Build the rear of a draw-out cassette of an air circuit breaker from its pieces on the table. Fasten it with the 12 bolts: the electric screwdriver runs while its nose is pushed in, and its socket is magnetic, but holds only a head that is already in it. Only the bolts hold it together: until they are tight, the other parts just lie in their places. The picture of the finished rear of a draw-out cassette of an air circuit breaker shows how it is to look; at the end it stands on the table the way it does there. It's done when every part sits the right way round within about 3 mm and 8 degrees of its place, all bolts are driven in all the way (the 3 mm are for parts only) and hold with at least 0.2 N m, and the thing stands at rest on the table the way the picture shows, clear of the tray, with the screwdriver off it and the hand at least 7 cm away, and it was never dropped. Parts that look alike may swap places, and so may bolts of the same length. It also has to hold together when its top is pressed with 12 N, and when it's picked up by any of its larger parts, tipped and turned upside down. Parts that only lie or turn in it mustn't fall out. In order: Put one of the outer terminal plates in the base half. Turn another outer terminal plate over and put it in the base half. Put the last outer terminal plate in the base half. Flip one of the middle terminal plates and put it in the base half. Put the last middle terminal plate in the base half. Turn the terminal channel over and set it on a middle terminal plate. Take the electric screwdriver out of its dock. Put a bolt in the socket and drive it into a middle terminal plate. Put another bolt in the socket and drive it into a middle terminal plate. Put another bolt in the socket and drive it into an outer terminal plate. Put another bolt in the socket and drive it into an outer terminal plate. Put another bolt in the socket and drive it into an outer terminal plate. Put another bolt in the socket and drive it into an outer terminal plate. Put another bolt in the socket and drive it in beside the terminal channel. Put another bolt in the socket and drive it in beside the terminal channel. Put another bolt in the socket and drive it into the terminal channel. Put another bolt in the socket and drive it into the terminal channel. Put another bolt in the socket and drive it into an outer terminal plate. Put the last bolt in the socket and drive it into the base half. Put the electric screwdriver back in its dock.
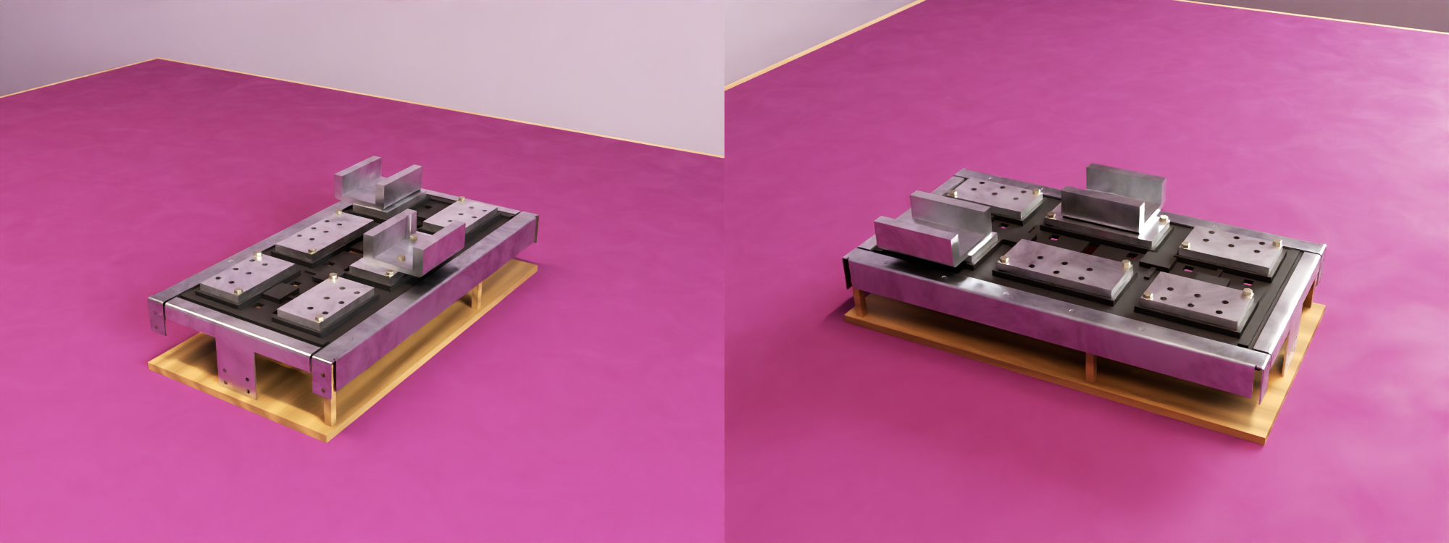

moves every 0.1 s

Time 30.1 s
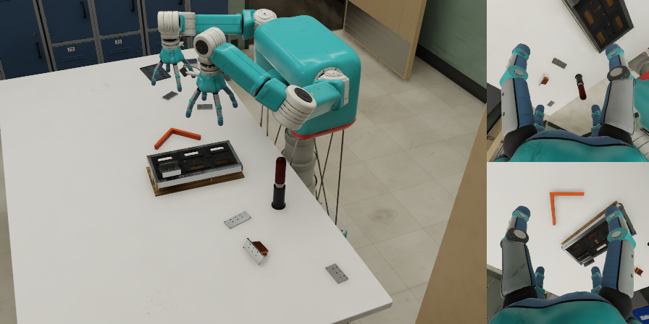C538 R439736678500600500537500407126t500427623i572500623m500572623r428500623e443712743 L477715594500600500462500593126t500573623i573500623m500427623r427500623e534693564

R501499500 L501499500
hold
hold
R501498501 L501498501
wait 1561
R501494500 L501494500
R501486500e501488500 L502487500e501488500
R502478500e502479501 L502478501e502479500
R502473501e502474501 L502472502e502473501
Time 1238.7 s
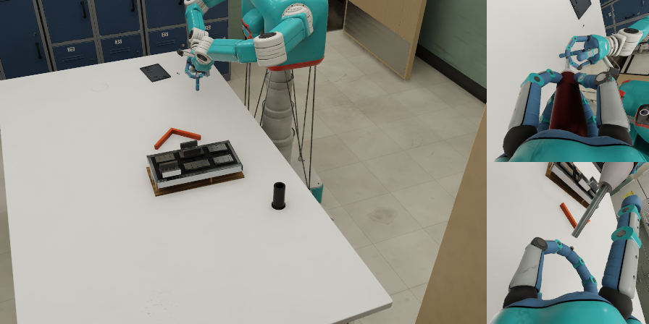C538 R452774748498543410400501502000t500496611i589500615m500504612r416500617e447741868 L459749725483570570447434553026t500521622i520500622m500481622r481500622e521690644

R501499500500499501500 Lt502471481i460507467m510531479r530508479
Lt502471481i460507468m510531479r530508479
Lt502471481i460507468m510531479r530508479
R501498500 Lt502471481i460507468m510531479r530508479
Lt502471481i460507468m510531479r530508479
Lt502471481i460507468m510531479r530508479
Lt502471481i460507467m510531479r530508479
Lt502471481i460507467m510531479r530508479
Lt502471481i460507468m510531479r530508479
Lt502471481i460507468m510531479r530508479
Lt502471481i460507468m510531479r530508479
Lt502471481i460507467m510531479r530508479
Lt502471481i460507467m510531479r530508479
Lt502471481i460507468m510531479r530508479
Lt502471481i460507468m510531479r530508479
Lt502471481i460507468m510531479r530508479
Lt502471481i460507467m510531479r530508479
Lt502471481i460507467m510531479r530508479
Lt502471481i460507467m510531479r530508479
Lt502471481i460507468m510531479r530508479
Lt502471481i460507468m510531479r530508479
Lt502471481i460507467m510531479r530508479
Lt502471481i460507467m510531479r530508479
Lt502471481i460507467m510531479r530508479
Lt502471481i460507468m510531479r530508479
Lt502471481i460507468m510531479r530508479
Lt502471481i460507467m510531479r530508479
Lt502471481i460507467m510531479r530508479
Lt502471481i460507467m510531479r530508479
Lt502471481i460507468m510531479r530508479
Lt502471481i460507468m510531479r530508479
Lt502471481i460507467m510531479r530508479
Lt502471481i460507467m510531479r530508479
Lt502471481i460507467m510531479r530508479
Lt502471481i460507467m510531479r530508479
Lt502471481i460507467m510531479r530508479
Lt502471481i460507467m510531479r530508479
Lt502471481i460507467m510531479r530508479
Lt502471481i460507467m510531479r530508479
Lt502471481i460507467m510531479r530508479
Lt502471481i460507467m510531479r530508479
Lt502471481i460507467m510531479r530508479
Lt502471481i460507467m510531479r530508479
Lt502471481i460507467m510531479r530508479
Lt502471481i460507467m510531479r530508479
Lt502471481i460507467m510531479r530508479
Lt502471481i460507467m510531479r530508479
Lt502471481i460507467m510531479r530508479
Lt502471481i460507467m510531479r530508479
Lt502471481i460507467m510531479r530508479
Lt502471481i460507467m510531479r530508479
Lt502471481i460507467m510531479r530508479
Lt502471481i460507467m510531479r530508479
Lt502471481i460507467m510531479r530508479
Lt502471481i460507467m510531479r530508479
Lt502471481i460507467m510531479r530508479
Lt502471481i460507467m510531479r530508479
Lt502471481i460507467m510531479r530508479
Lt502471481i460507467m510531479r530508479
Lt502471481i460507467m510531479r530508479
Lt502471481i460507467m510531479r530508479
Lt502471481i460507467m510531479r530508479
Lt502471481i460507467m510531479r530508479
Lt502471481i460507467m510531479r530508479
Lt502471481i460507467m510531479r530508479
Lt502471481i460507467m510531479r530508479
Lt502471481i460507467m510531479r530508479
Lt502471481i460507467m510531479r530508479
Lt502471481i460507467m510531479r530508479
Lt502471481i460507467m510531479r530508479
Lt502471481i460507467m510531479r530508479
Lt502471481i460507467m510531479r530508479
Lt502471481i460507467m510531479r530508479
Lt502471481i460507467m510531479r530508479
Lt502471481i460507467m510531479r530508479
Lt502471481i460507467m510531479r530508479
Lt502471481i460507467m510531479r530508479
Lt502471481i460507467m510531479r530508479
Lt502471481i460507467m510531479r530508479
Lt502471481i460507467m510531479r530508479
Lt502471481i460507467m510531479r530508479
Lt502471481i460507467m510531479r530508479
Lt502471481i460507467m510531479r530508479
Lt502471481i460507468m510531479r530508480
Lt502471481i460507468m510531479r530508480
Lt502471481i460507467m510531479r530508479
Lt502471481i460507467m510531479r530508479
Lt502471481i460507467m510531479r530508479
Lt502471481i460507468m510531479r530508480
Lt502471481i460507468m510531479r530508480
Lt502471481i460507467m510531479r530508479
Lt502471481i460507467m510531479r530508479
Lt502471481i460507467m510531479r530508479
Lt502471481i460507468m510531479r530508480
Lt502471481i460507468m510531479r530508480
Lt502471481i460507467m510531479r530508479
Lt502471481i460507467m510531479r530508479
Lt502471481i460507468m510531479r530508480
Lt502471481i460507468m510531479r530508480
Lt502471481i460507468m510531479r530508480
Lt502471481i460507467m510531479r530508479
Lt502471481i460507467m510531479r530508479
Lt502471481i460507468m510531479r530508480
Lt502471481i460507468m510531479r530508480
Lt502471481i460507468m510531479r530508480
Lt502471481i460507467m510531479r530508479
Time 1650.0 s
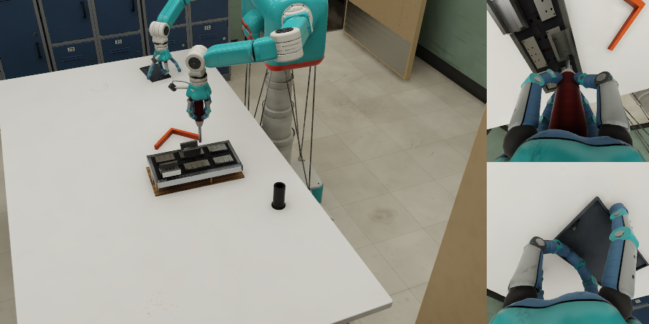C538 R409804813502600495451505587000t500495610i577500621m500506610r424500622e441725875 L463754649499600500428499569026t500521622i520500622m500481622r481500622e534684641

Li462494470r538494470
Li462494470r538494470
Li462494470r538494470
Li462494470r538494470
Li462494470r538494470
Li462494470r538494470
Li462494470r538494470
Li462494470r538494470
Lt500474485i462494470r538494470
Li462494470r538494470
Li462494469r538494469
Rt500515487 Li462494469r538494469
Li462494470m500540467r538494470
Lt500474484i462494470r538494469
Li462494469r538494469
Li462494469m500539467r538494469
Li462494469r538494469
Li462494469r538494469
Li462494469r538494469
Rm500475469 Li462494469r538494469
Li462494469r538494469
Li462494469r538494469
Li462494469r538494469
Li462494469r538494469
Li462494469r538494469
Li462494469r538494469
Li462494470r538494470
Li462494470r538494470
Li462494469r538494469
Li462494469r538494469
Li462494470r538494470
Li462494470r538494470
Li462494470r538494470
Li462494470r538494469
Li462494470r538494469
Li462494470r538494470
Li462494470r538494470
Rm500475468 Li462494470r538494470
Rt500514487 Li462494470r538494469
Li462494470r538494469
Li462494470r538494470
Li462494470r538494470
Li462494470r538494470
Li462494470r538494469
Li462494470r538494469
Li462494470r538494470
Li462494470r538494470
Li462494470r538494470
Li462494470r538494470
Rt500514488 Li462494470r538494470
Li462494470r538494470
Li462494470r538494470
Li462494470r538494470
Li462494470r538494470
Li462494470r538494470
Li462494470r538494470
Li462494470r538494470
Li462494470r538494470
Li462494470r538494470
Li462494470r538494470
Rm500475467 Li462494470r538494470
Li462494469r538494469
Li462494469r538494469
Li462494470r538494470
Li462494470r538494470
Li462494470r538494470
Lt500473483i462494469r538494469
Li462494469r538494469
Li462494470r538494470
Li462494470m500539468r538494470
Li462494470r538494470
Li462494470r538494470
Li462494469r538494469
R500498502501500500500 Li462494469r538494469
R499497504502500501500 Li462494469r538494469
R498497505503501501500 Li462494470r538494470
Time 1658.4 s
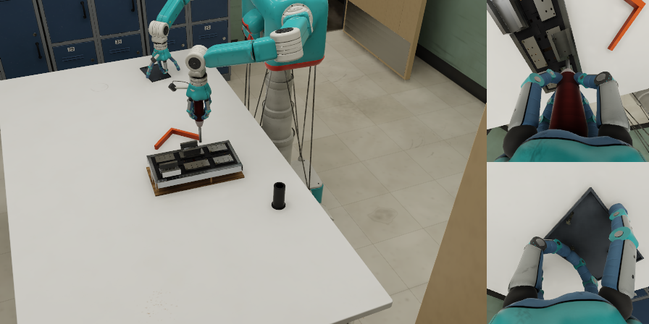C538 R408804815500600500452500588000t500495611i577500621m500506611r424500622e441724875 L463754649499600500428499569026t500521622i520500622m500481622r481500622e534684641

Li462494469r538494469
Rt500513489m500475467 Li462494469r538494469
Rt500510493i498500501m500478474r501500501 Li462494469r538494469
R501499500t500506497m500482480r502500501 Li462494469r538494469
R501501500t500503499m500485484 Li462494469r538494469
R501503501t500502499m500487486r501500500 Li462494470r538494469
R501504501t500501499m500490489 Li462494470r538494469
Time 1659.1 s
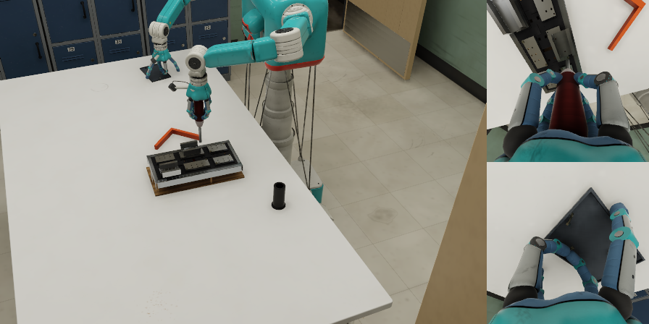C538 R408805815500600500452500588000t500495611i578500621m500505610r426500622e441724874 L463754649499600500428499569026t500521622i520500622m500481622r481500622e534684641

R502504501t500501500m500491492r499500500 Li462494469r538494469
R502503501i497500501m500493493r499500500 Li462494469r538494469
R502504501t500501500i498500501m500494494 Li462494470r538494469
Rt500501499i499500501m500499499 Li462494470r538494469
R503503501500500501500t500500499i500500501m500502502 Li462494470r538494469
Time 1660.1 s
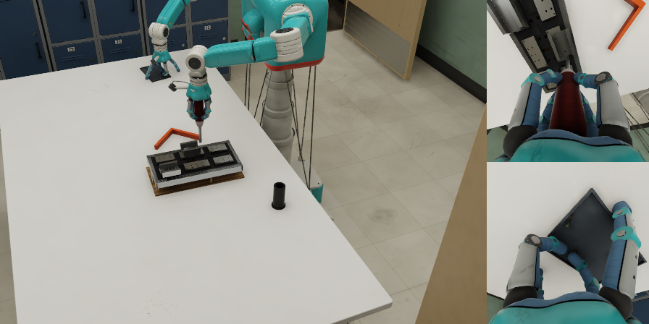C538 R408806815500600500452500588008t500489611i582500619m500510611r424500621e441725874 L463754649499600501428499569026t500521622i520500622m500481622r481500622e534684641

Ri515500490r485500491 Li462495470r538494470
R502502502t500499500i514500489r480500487 Li462495470r538494470
Rt500499500i511500491m500503502r485500489 Li462495470r538494470
Ri504500496 Li462495470r538494470
Ri501500499m500504503r498500498 L501497500i462495470r538495470
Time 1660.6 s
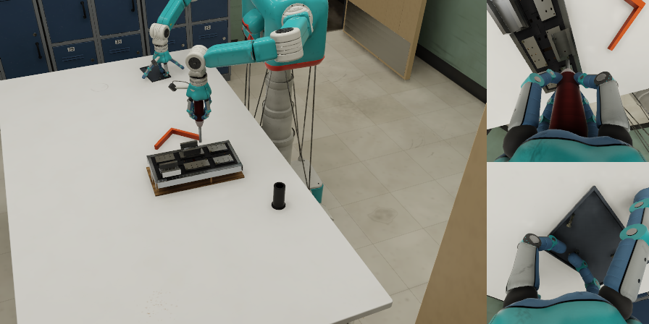C538 R408807816500600500452500588009t500487611i596500608m500510609r403500608e441725874 L463754649499600500428499569026t500521622i520500622m500481622r481500622e534684641

Rm500505503 Li462495470r538495470
Rm500505504r501500501 Li462495470r538495470
Rm500505504 Li462495470r538495470
Rm500505504 Li462495470r538495470
Rm500506505 Li462495470r538495470
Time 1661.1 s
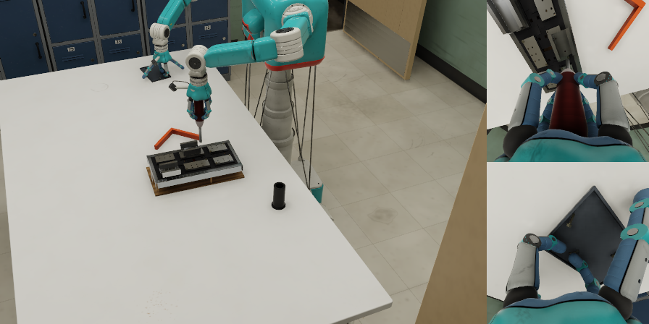C538 R408806816500600500452500588010t500487611i596500608m500511609r404500608e441725874 L463754649499600500428499569026t500521622i520500622m500481622r481500622e534684641

Li462495470r538495470
R500500500m500506505 Li462495470r538495470
R500501500m500507505 Li462495470r538495470
Li462495470r538495470
R501502501m500507506 Li462495470r538495470
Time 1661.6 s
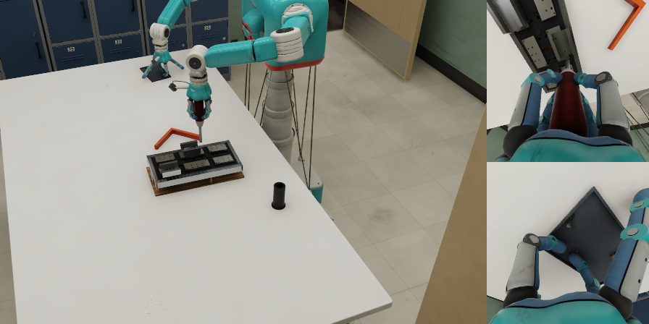C538 R408806815499600500452500588011t500487611i596500608m500512610r404500608e441725874 L463754649498600500428499569026t500521622i520500622m500481622r481500622e534684641

Li462495470r538495470
Rm500507506 Li462495470r538495470
Li462495470r538495470
Rm500508507 Li462495470r538495470
Li462495470r538495470
Li462495470r538495470
Rm500509507 Li462495470r538495470
Li462495470r538495470
Li462495470r538495470
Li462495470r538495470
Rm500510508 Li462495470r538495470
Li462495470r538495470
Li462495470r538495470
Li462495470r538495470
Rm500510508 Li462495470r538495470
Li462495470r538495470
Rm500511508 Li462495470r538495470
Li462495470r538495470
Li462495470r538495470
Li462495470r538495470
Li462495470r538495470
Li462495470r538495470
Rm500512508 Li462495470r538495470
Li462495470r538495470
Li462495470r538495470
Li462495470r538495470
Li462495470r538495470
Li462495470r538495470
Rm500513508 Li462495470r538495470
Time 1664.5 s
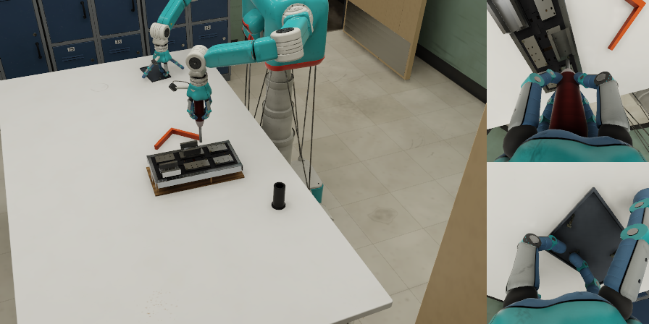C538 R408806815499600500452500588011t500487611i596500608m500512611r404500608e441725874 L463754649498600500428499569026t500521622i520500622m500481622r481500622e534684641

Li462495470r538495470
Li462495470r538495470
Li462495470r538495470
R500503501500500499500 Li462495470r538495470
Li462495470r538495470
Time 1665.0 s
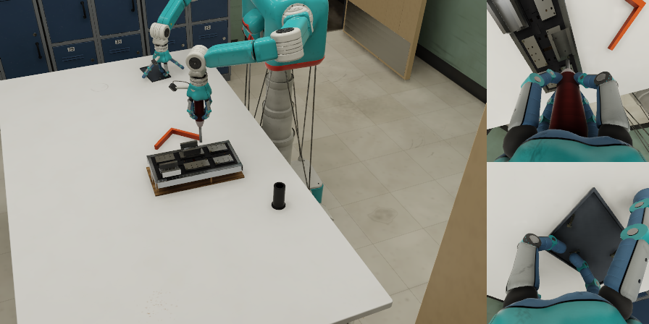C538 R408806815499600500452500588012t500487611i596500608m500513611r404500608e441725874 L463754649498600500428499569026t500521622i520500622m500481622r481500622e534684641

Li462495470r538495470
Rm500513507 Li462495470r538495470
Li462495470r538495470
Li462495470r538495470
Li462495470r538495470
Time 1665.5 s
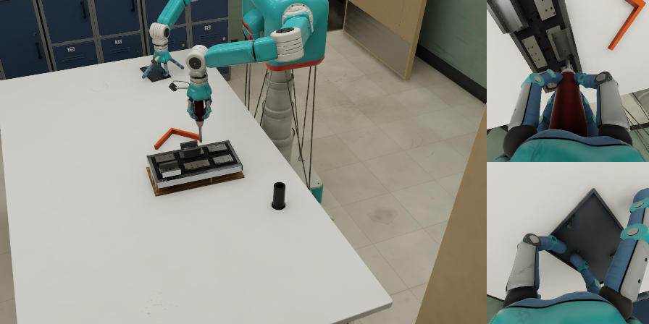C538 R408806815500600500452500588013t500487611i596500608m500514611r404500608e441725874 L463754649498600501428499569026t500521622i520500622m500481622r481500622e534684641

Li462495470r538495470
Rm500511507 Li462495470r538495470
Li462495470r538495470
Li462495470r538495470
Li462495470r538495470
Rm500510507 Li462495470r538495470
R500502502 Li462495470r538495470
R501500502 Li462495470r538495470
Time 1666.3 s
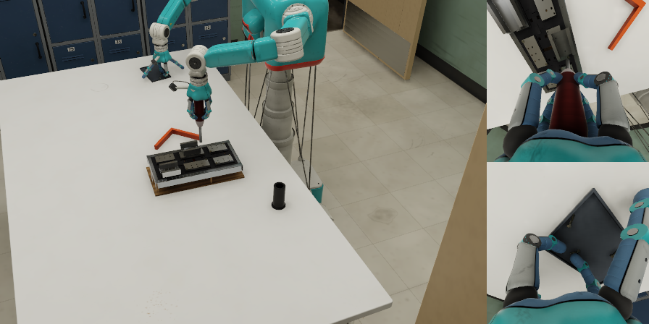C538 R408806815500600500452500588014t500487611i596500608m500515612r404500608e441725874 L463754649498600501428499569026t500521622i520500622m500481622r481500622e534684641

R501496502 Li462495470r538495470
R500491501m500505504 Li462495470r538495470
R500483500m500499500 Li462495470r538495470
R501478500m500493495 Lt500472482i462495470r538495469
R501477501m500492494 Li462495470r538495469
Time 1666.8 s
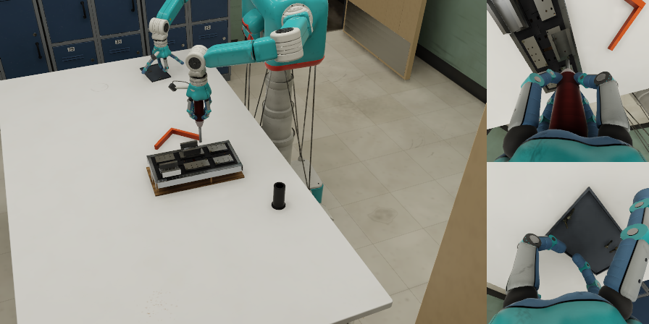C538 R408799816500600500452500588017t500487611i596500608m500518614r404500608e440722876 L463754649499600500428499569026t500521622i520500622m500481622r481500622e534684641

R501480501 Li462495470r538495469
R500484501 Li462495470r538495469
R500489500 Li462495470r538495469
R501494500 Li462495470r538495469
Li462495470r538495469
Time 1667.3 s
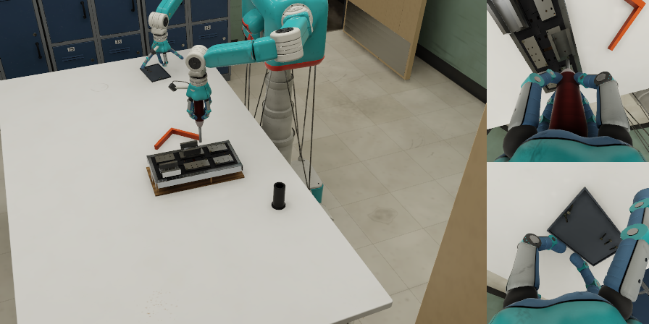C538 R408794816500600500452500588013t500487611i596500608m500514611r404500608e440718877 L463754649499600500428499569026t500521622i520500622m500481622r481500622e534684641

Li462495470r538495469
Li462495470r538495469
Li462495470r538495469
Li462495470r538495470
Li462495470r538495470
Li462495470r538495469
Li462495470r538495469
Li462495470r538495469
Li462495470r538495470
Li462495470r538495470
Li462495470r538495469
Li462495470r538495469
Li462495470r538495469
Li462495470r538495470
Li462495470r538495470
Li462495470r538495469
Li462495470r538495469
Li462495470r538495469
Li462495470r538495469
Li462495470r538495469
Li462495470r538495469
Li462495470r538495469
Li462495470r538495469
Li462495470r538495469
Li462495470r538495469
Li462495470r538495469
Li462495470r538495469
Li462495470r538495469
Li462495470r538495469
Li462495470r538495469
Li462495470r538495470
Li462495470r538495470
Li462495470r538495469
Li462495470r538495469
Li462495470r538495469
Li462495470r538495470
Li462495470r538495470
Li462495470r538495470
Li462495470r538495469
Li462495470r538495469
Li462495470r538495470
Li462495470r538495470
Li462495470r538495470
Li462495470r538495470
Li462495470r538495470
Li462495470r538495470
Li462495470r538495470
R500498501500503500500 Li462495470r538495470
R499498501500507500500 Li462495470r538495470
R497498501500515500500 Li462495470r538495470
R494498502500525500500 Li462495470r538495470
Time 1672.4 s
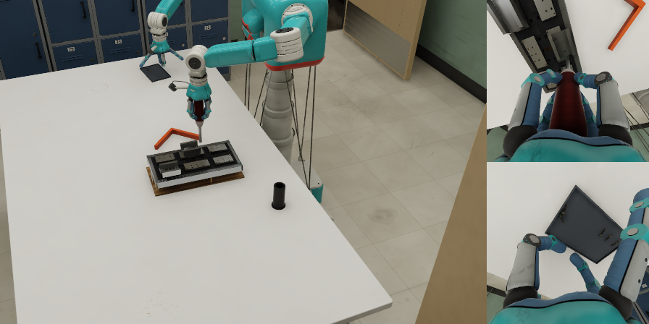C538 R407794816500600500467500595013t500487611i596500608m500514611r404500608e440719877 L463754649499600500428499569026t500521622i520500622m500481622r481500622e534684641

R492498503500535500500 Li462495470r538495470
R490497503500541501500 Li462495470r538495470
R490497503500544501500 Li462495470r538495470
R489497504500546500500 Li462495470r538495470
R489497504500546500500 Li462495470r538495470
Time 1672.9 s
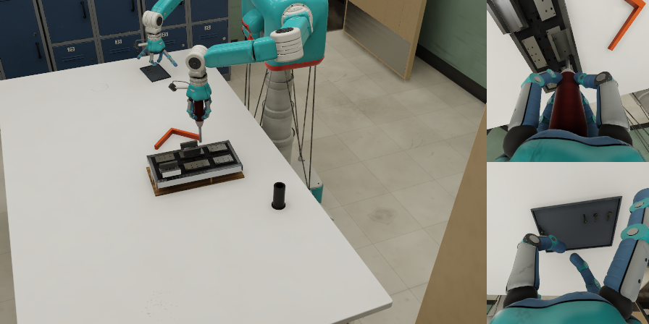C538 R401793818500600500545500589013t500487611i596500608m500514611r404500608e440720876 L463754649499600500428499569026t500521622i520500622m500481622r481500622e534684641

R490498503500545500500 Li462495470r538495470
R490498503500545500500 Li462495470r538495470
R489498504500546500500 Li462495470r538495469
R489498504500546501500 Li462495470r538495469
R490498504500545501500 Li462495470r538495469
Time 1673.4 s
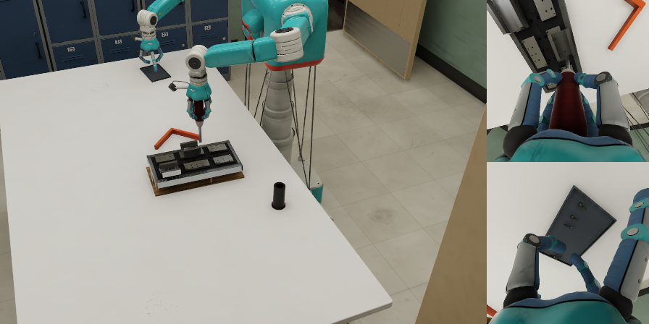C538 R395793820500600500597500524013t500487611i596500608m500514611r404500608e440722874 L463754649499600500428499569026t500521622i520500622m500481622r481500622e534684641

R491498503500543500500 Li462495470r538495470
R492497503500538500500 Li462495470r538495469
R493497502500529500500 Li462495470r538495469
R495498502500520500500 Li462496470r538495469
R498498501500511500500 Li462496470r538495469
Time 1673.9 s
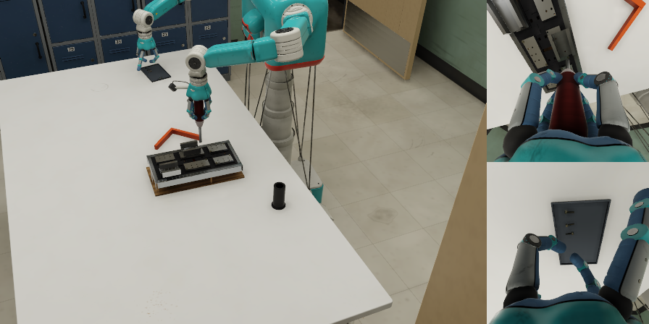C538 R391793821500600500595500468013t500487611i596500608m500514611r404500608e440724872 L463754649499600500428499569026t500521622i520500622m500481622r481500622e534684641

Li462496470r538495469
R501498500500501500500 Li462496470r538495469
Li462496470r538495470
Li462496470r538495470
Li462496470r538495469
Li462496470r538495469
Li462496470r538496469
Li462496470r538496470
Li462496470r538496470
Li462496470r538496469
Li462496470r538496469
Li462496470r538496469
Li462496470r538496470
Li462496470r538496470
Lt500472481i462496470r538496469
Li462496470r538496469
Li462496470m500539469r538496470
Li462496470r538496470
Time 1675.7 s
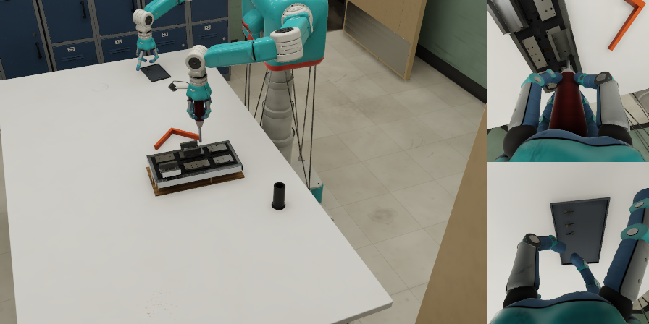C538 R391793821500600500594500466013t500487611i596500608m500514611r404500608e440724872 L463754649499600500428499569026t500521622i520500622m500481622r481500622e534684641

Li462496470r538496470
Lt500472482i462496470r538496470
Li462496470r538496470
Li462496470r538496470
Li462496470r538496470
Li462496470r538496470
Li462496470r538496470
Li462496470m500539468r538496469
Li462496470r538496469
Li462496470r538496470
Li462496470r538496470
Li462496470r538496470
Li462496470r538496470
Li462496470r538496470
Li462496470r538496470
Li462496470r538496470
Li462496470r538496470
Li462496470r538496470
Li462496470r538496470
Li462496470r538496470
Li462496470r538496470
Li462496470r538496470
Li462496470r538496470
Li462496470r538496470
Li462496470r538496470
Li462496470r538496470
Li462496470r538496470
Li462496470r538496470
Li462496470r538496469
Li462496470r538496469
Li462496470r538496470
Li462496470r538496470
Li462496470r538496469
Li462496470r538496469
Li462496470r538496469
R501499501 Li462496470r538496469
R501501501500501501500 Li462496470r538496469
R501506501500502501500 Li462496470r538496469
R501510500500502500500 Li462496470r538496469
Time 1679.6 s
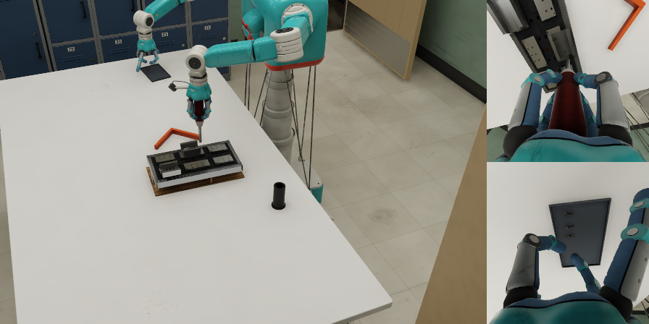C538 R391796821500600500594500465013t500487611i596500608m500514611r404500608e440724872 L463754649499600500428499569026t500521622i520500622m500481622r481500622e534684641

R501513499500503500500 Li462496470r538496469
R501515500500504500500 Li462496470r538496469
R501515501500504500500 Li462496470r538496469
R501514500 Li462496470r538496469
R501510500500501500500 Li462496470r538496469
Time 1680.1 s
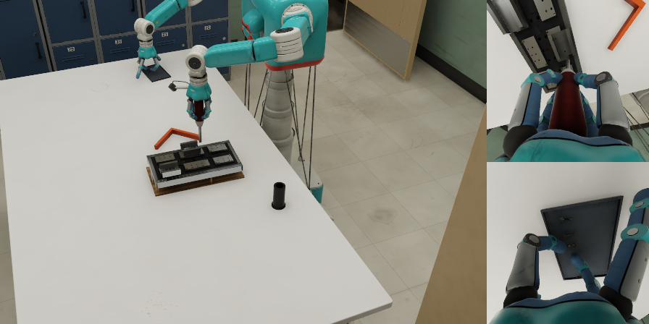C538 R391804821500600500592500460013t500487611i596500608m500514611r404500608e441729869 L463754649499600500428499569026t500521622i520500622m500481622r481500622e534684641

R501507501 Li462496470r538496469
R501504501 Li462496470r538496469
R501502501 Li462496470r538496469
Li462496470r538496469
R501499500 Li462496470r538496469
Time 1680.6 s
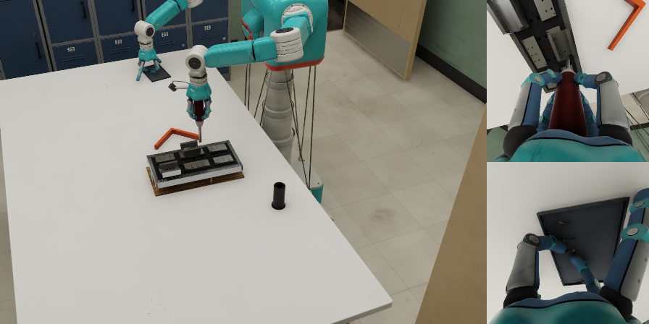C538 R391807821500600500591500460013t500487611i596500608m500514611r404500608e441730868 L463754649499600500428499569026t500521622i520500622m500481622r481500622e534684641

Li462496470r538496469
Li462496470r538496469
Li462496470r538496469
Li462496470r538496469
Li462496470r538496469
Li462496470r538496469
R500499501 Li462496470r538496469
R500500501 Li462496470r538496469
R501501500 Li462496470r538496469
R501501500t500499501 Li462496470r538496469
Rt500499501m500500501 Li462496470r538496469
Li462496470r538496469
Rt500498501 Li462496470r538496469
Li462496470r538496469
Li462496470r538496469
Rt500498502m500501502 Li462496470r538496469
Li462496470r538496469
Li462496470r538496469
Rm500502502 Li462496470r538496469
Li462496470r538496469
Li462496470r538496469
Rt500498502 Li462496470r538496469
Rm500503502 Li462496470r538496469
Li462496470r538496469
Li462496470r538496469
Rt500498503 Li462496470r538496469
Rm500503503 Li462496470r538496469
Li462496470r538496469
Li462496470r538496469
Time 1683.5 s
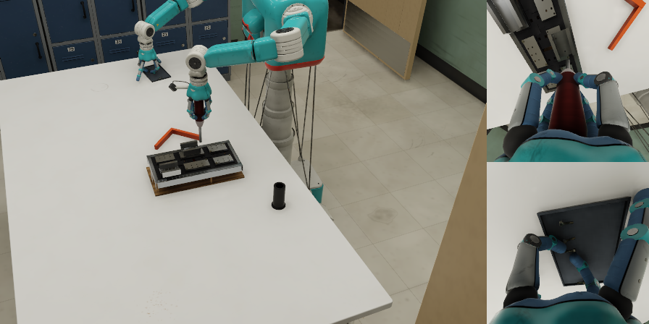C538 R391807821500600500591500459013t500487611i596500608m500513611r404500608e441731868 L463754649499600500428499569026t500521622i520500622m500481622r481500622e534684641

Li462496470r538496469
Rt500497502 Li462496470r538496469
Rm500503502 Li462496470r538496469
Li462496470r538496469
Rt500497502 Li462496470r538496469
Li462496470r538496469
Li462496470r538496469
Rt500497502 Li462496470r538496469
Rm500504502 Li462496470r538496469
Li462496470r538496469
Li462496470r538496469
Li462496470r538496469
Li462496470r538496469
Li462496470r538496469
Li462496470r538496469
Li462496470r538496469
R501500501 Li462496470r538496469
R501499501 Li462496470r538496469
R501498502t500497502m500502502 Li462496470r538496469
Li462496470r538496469
Li462496470r538496469
Rt500499501m500500501 Li462496470r538496469
Rt500500501 Li462496470r538496469
Li462496470r538496469
Rt500501500 Li462496470r538496469
Rm500499500 Li462496470r538496469
Li462496470r538496469
Rt500501499m500499499 Li462496470r538496469
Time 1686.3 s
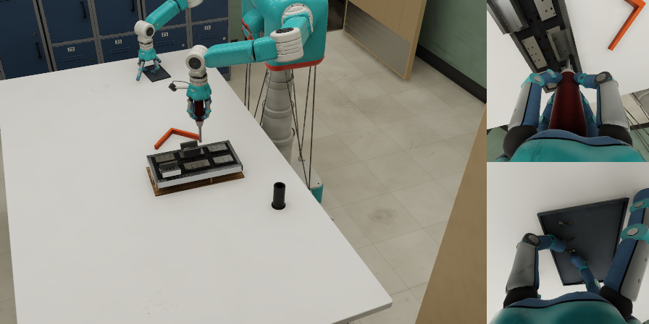C538 R391807821500600500591500459015t500486612i596500608m500514612r404500608e441730868 L463754649499600500428499569026t500521622i520500622m500481622r481500622e534684641

R501500501m500499499 Li462496470r538496469
Li462496470r538496469
R501500501 Li462496470r538496469
Li462496470r538496469
R501500500 Li462496470r538496469
Li462496470r538496469
Li462496470r538496469
Li462496470r538496469
Li462496470r538496470
Li462496470r538496470
Li462496470r538496470
Rt500504500m500495500 Li462496470r538496469
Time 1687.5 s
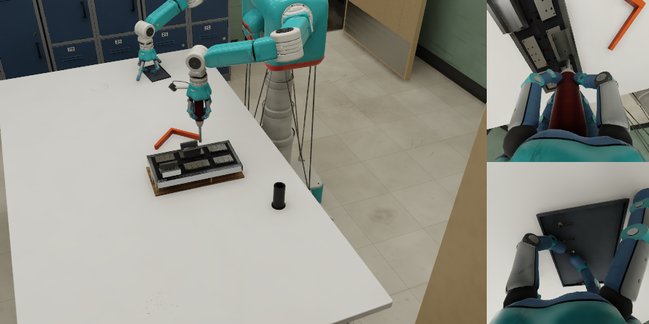C538 R391807821500600500591500459012t500487611i596500608m500513611r404500608e441731868 L463754649499600500428499569026t500521622i520500622m500481622r481500622e534684641

Li462496470r538496470
Rt500504500 Li462496470r538496470
R501500501t500504501m500496501 Li462496470r538496470
Rt500504501m500496501 Li462496469r538496469
Rt500504501m500496501 Li462496469r538496469
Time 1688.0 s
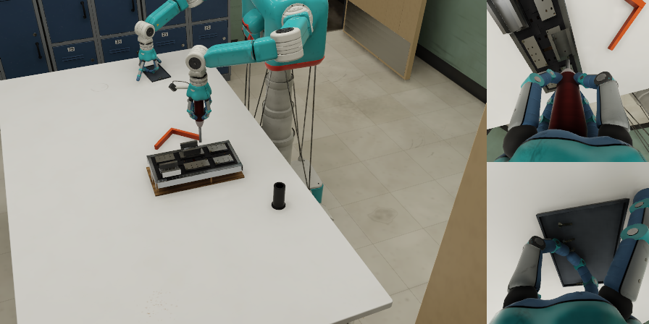C538 R391807821500600500591500459000t500494611i596500608m500506611r404500608e441731868 L463754649498600500428499569026t500521622i520500622m500481622r481500622e534684641

Rt500501500m500498499 Li462496470r538496470
Rt500502497i498500502m500496496r502500502 Li462496470r538496470
Rt500504497m500494496r503500503 Li462496470r538496470
Ri497500503 Li462496469r538496469
R501500500i496500503 Li462496469r538496469
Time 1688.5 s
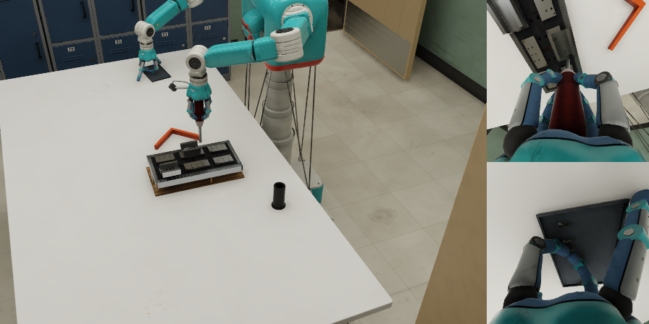C538 R391807821500600500591500459000t500494610i594500610m500506610r406500611e441731868 L463754649499600500428499569026t500521622i520500622m500481622r481500622e534684641

Ri496500503m500493496 Li462496470r538496470
R501500500t500505497m500492495r501500501 Li462496470r538496470
R501498500i496500503m500491494 Li462496470r538496470
R501495500t500506496r501500501 Li462496469r538496469
R500492500t500507495i496500503m500490493r501500501 Li462496469r538496469
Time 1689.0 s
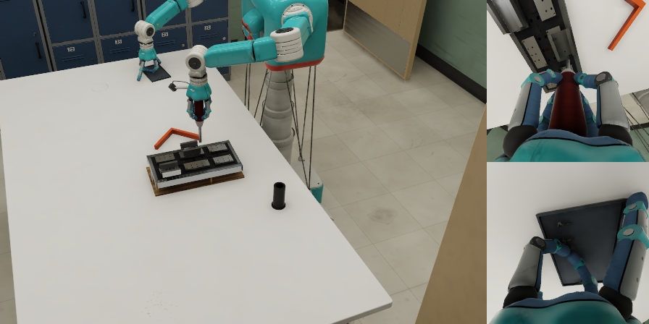C538 R391806821500600500591500459000t500495611i591500612m500505611r407500612e441730869 L463754649499600500428499569026t500521622i520500622m500481622r481500622e534684641

R500491500i496500503m500489492 Li462496469r538496469
R500492500i496500503m500488491r501500501 Li462496470r538496470
R500494500t500508494m500487490 Li462496470r538496470
Rt500508493i498500502m500487489r501500501 Li462496469r538496469
R501497500t500509493i498500501m500486488 Li462496469r538496469
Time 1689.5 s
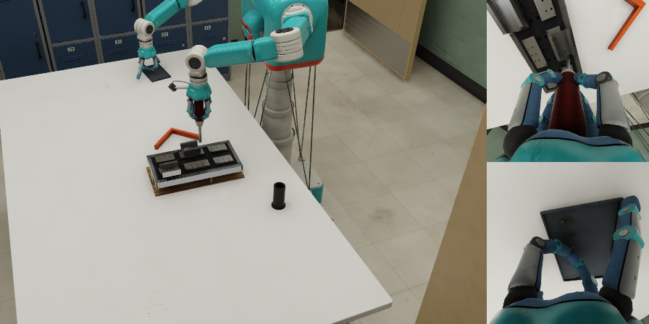C538 R391804821500600500591500459000t500495611i587500616m500505611r409500613e441729869 L463754649499600500428499569026t500521622i520500622m500481622r481500622e534684641

Rt500509492i498500501m500486487r501500501 Li462496469r538496469
Rt500510492i499500500m500485487 Li462496470r538496470
Rt500510491i499500501m500484485r501500501 Li462496470r538496470
Ri498500501 Li462496469r538496469
Rr501500501 Li462496469r538496469
Rt500508494m500487489 Li462496469r538496469
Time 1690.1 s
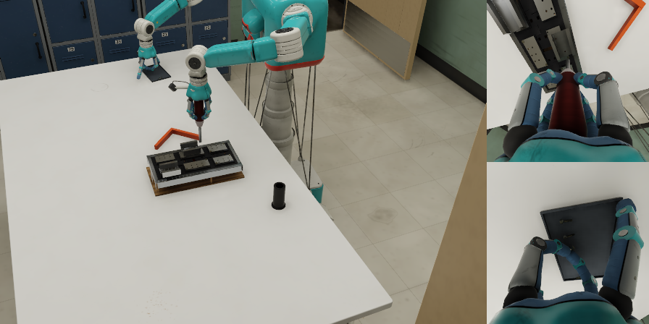C538 R391804821500600500591500459000t500495611i583500618m500505611r410500614e441729869 L463754649499600500428499569026t500521622i520500622m500481622r481500622e534684641

Rt500505496i501500499m500491493 Li462496469r538496469
Rt500503498i504500498m500494496r499500499 Li462496469r538496469
Ri505500497r498500498 Li462496469r538496469
Ri505500497r497500498 Li462496469r538496469
Li462496469r538496469
Ri503500498 Li462496469r538496469
Rr497500497 Li462496470r538496469
Li462496470r538496469
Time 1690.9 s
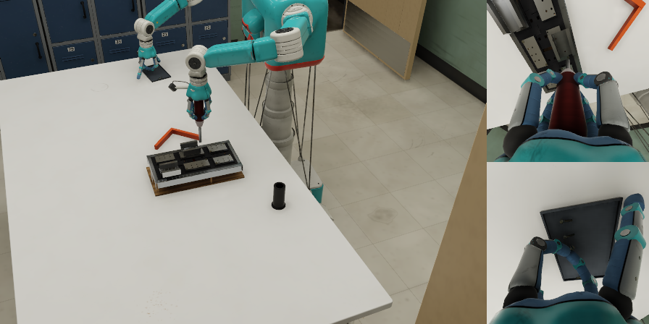C538 R391804821500600500591500459000t500495611i590500613m500505611r410500614e441729869 L463754649499600500428499569026t500521622i520500622m500481622r481500622e534684641

Li462496469r538496469
Li462496469r538496469
Rm500494495r496500497 Li462496469r538496469
Li462496470r538496469
Li462496470r538496469
